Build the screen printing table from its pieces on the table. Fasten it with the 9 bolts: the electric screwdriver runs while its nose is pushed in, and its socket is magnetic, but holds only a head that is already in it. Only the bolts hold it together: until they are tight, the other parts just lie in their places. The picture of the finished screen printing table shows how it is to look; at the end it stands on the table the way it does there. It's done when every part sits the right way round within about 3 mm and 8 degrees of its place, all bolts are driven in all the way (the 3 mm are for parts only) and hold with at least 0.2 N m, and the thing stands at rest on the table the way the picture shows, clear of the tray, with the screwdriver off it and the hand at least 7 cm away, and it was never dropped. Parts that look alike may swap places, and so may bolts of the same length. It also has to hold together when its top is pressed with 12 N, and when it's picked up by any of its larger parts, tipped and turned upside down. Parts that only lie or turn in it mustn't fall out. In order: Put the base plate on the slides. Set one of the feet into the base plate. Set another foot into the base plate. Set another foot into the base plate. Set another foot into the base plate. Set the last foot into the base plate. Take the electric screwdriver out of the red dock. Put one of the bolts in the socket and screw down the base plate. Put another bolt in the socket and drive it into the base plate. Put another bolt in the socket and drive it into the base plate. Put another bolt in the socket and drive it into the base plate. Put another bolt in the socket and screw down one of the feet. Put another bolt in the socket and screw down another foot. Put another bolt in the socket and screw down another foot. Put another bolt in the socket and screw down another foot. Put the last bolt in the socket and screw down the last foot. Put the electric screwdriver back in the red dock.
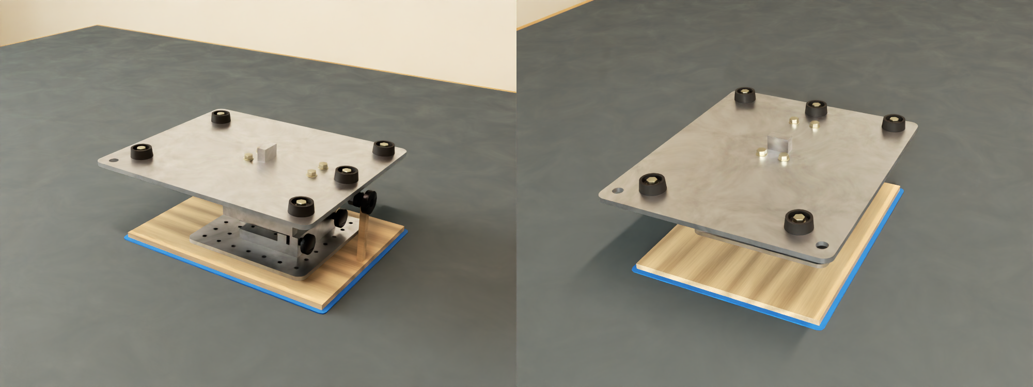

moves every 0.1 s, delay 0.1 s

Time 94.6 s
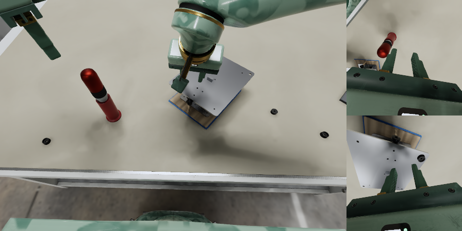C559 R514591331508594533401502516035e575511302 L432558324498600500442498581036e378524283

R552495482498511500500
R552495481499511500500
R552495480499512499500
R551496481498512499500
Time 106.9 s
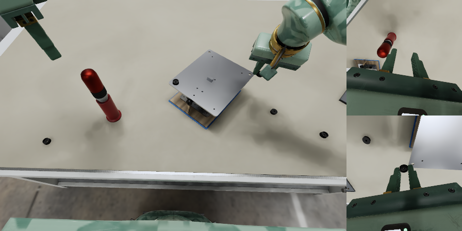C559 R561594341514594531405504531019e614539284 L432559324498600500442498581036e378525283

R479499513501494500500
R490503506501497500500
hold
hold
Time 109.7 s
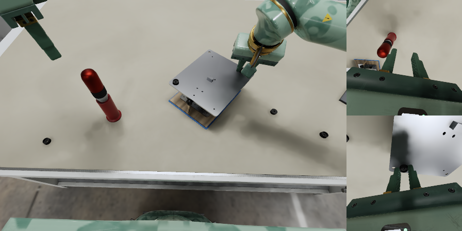C559 R553598346512594533403504524019e607540290 L432559324498600500442498581036e378525283

R500502499
R500500499500500500514
R500499499500500500511
hold
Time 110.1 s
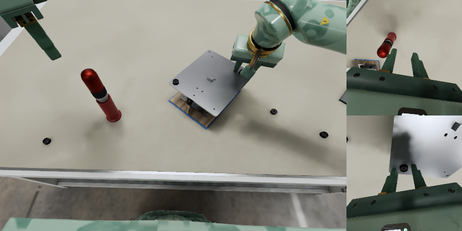C559 R553599346512594533403504524031e607541290 L432559324498600500442498581036e378525283

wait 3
R500500500
hold
hold
Re501483500
hold
hold
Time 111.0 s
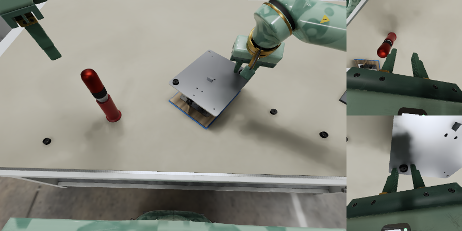C559 R553599347512594533403504524030e607539291 L432559325498600500442498581036e378525283

hold
hold
hold
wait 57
R500495499
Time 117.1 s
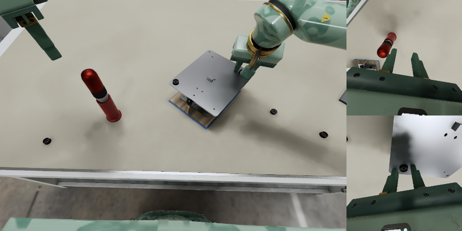C559 R553599347512594533403504524030e607537291 L432559325498600500442498581036e378525283

R501488499
R507483494499506502506
R516482486497516504500
R526484479496526505500
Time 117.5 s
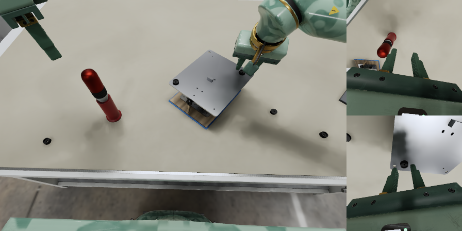C559 R554595345512594532404503527032e608535290 L432559325498600500442498581036e378525283

R532488473495532506500
R534490470494535506500
R534493470494536504500
R534495472495536502500
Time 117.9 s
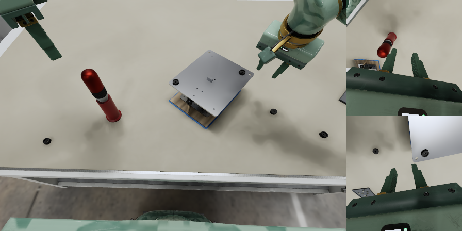C559 R565589334515597519425498566036e616533282 L432559325498600500442498581036e378525283

R535497473495536501500
R535499472495536500500
R535501471496536499500
R535504470496537498500
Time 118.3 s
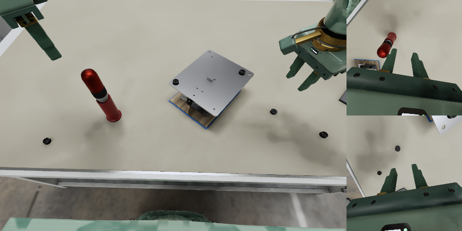C559 R579588322518598503469502595036e623532272 L432559325498600500442498581036e378525283

R536508470496537496500
R536515471497536494500
R535523471497535493500
R532528473497532493500
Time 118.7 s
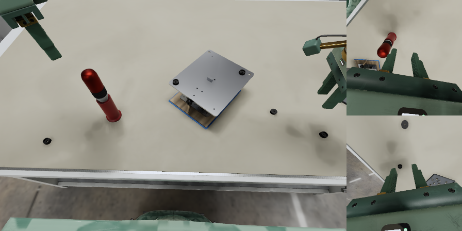C559 R593592311520597488524507597036e629534261 L432559325498600500442498581036e378525283

R530531477498528493500
R524528481499523493500
R516520486499516495500
R509511492500509497500
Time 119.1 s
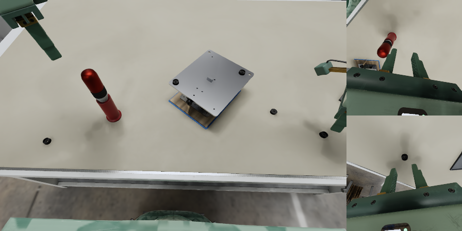C559 R606605302522595476563505578036e632538253 L432559325498600500442498581036e378525283

R503504496
hold
hold
hold
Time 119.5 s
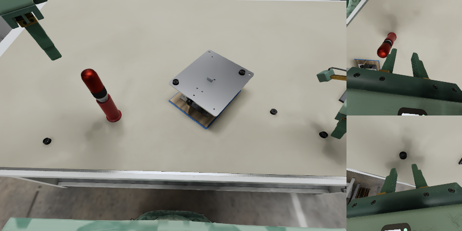C559 R608608300523594474569503572036e633539252 L432559325498600500442498581036e378525283

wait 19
R500503500
R500507501
R500513502
R499517502
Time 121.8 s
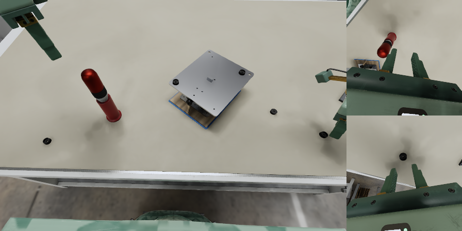C559 R608609300523594474569503572036e633540252 L432559325498600500442498581036e378525283

R499517501
R500515500
R500511500
R500506500
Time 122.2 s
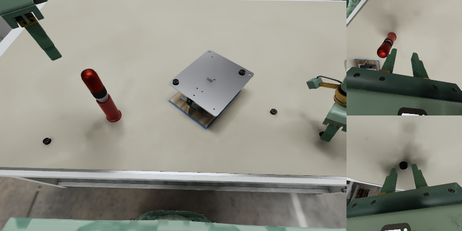C559 R608616301523594474569503572036e632542254 L432559325498600500442498581036e378525283

R500502499
R500501499500500500479
hold
hold
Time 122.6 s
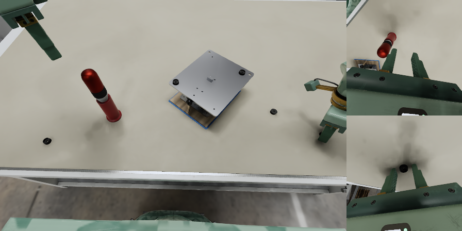C559 R608618301522594474569504572025e632543254 L432559325498600500442498581036e378525283

hold
hold
R501501500500500500496
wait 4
Re500508498
hold
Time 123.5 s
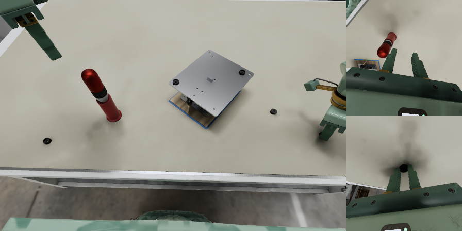C559 R608618301522594474569504572019e632543254 L432559325498600500442498581036e378525283

R500501499
hold
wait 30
R500497499
R500490499
